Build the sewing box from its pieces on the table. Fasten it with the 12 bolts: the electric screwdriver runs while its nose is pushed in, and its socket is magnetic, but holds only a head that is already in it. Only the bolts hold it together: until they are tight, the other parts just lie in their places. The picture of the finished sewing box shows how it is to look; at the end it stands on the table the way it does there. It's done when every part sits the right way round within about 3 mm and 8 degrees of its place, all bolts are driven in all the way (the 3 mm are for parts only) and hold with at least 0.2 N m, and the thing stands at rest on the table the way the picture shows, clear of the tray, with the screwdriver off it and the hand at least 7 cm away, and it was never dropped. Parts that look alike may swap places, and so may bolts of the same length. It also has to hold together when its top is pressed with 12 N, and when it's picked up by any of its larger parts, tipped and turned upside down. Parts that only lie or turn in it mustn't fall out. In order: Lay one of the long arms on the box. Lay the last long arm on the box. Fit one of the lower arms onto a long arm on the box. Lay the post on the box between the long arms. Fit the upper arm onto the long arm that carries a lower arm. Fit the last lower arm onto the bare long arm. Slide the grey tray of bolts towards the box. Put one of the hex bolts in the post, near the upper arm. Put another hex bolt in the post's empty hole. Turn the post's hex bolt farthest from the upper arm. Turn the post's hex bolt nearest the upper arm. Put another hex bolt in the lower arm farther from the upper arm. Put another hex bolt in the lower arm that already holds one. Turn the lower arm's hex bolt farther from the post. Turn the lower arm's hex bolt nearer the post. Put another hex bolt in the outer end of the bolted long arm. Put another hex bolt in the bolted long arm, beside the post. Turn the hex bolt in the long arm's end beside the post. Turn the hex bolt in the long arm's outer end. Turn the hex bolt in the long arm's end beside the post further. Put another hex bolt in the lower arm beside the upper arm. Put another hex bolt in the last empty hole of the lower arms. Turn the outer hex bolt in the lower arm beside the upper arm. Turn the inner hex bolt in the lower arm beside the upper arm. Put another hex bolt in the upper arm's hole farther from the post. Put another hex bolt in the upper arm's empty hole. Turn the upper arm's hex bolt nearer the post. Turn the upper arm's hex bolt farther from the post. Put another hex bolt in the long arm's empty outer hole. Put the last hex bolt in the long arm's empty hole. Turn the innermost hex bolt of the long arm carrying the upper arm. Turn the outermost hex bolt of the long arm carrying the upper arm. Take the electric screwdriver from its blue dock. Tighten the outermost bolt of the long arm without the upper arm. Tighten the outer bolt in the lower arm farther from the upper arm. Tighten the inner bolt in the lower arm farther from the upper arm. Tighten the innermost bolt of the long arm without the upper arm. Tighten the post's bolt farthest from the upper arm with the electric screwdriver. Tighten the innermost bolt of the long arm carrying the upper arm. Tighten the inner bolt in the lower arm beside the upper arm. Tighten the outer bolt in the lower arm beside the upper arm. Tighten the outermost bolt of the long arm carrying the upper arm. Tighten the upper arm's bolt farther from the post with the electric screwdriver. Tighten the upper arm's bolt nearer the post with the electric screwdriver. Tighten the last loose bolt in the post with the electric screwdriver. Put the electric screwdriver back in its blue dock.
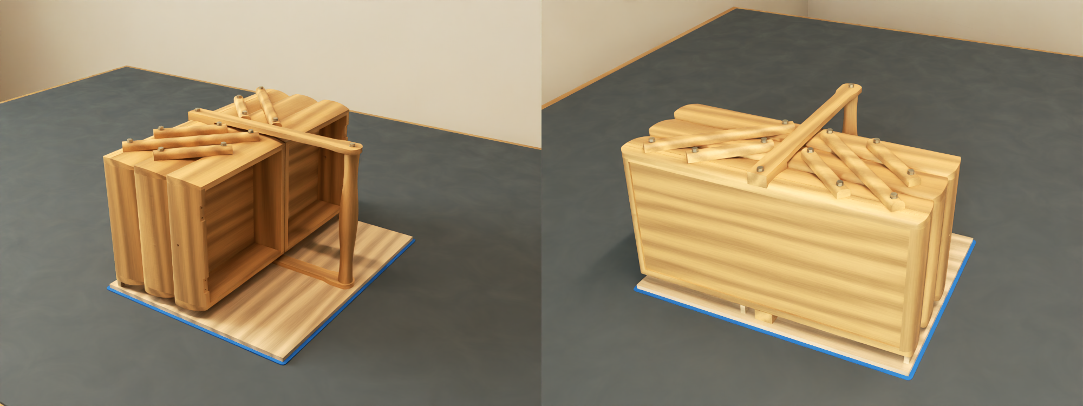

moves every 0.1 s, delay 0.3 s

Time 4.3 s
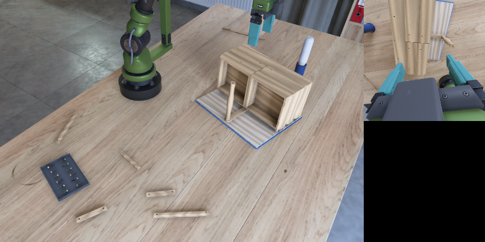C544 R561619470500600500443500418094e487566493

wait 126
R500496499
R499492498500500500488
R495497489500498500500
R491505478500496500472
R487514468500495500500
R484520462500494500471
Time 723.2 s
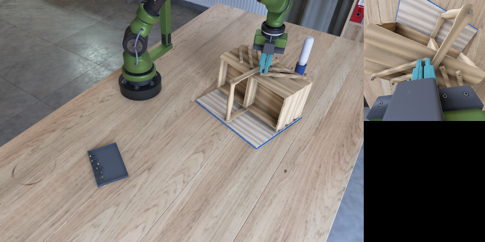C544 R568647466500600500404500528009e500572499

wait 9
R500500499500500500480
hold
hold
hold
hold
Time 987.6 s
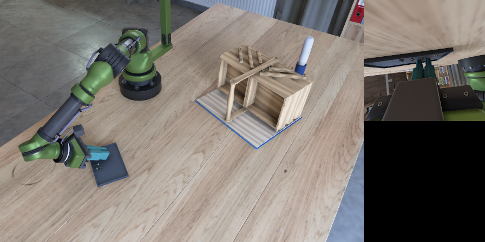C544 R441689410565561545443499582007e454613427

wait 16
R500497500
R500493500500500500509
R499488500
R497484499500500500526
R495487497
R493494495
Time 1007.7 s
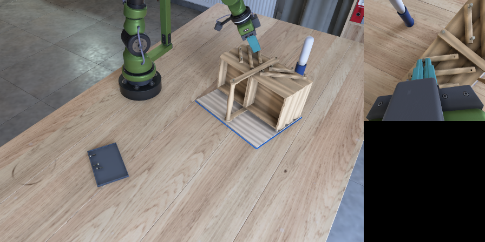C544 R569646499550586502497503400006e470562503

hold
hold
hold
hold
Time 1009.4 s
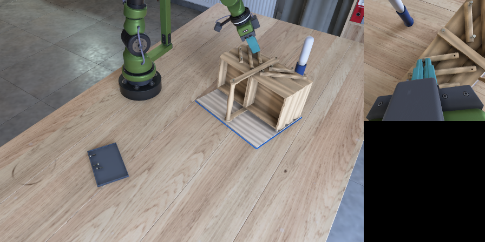C544 R568648499550586501496503400006e471562503

R500502500
R500502500
hold
R499501500
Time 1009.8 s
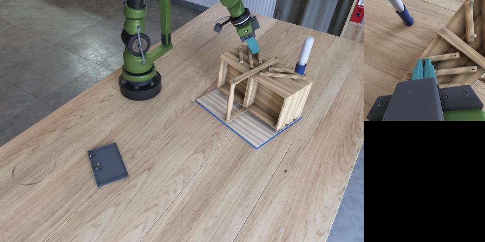C544 R568648499550586501496503400006e471562503

hold
hold
hold
hold
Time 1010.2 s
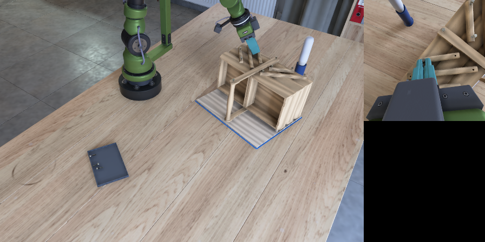C544 R568648499551586501497503400006e471562503

hold
hold
hold
hold
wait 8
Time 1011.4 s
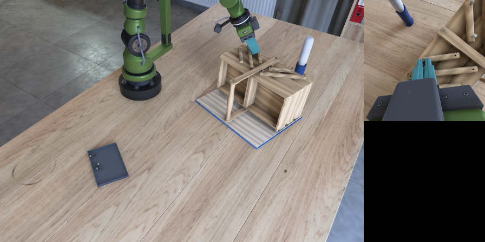C544 R568648499551586501496504400006e471562503

hold
R499501500500500501514
hold
R499501500500500501505
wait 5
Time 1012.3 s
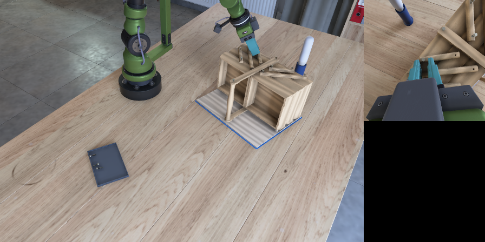C544 R568649499550587501496504400011e471562503

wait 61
R500499500
R500495500
R499488499
R498480500
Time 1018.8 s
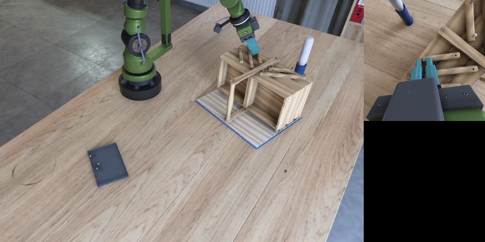C544 R568649499550587501496503400011e471562503

R496477495500502501507
R494484480500508504500
R492492465501513507514
R491498458501515509500
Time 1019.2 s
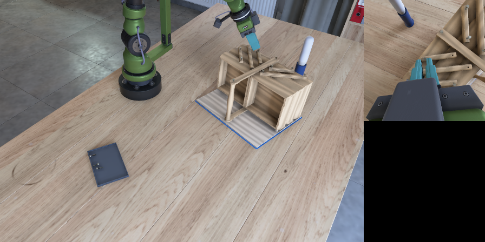C544 R567642499550587501496503400011e468561502

R490500457501516509509
R488501458501517509500
R487501457501517509500e513502497
R487501457502516509500
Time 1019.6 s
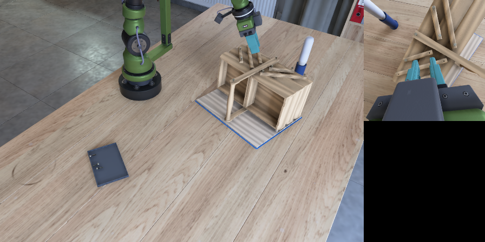C544 R564639484540591494477503403030e468561501

R485500458503516508503
R482500461504516508500
R479500462505516508500
R477501463505516507500
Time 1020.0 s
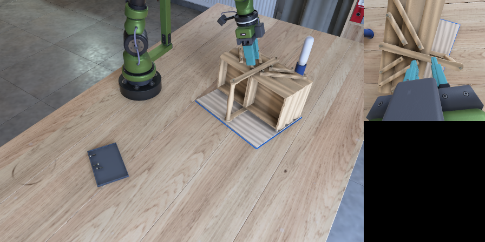C544 R558639466525596488454501411034e473562500

R476501464505516507500
R476501466506516507500
R475501467506517506500
R473501469507517505500
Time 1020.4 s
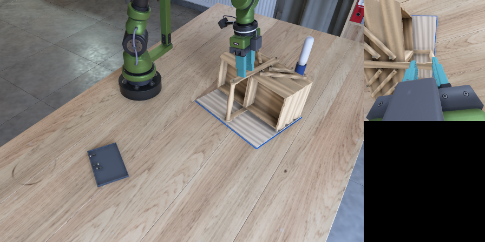C544 R549640450512599491434501425034e479563497

R471501470507516505500
R470502471507516505500
R470504472507516505500
R469506474508516504500
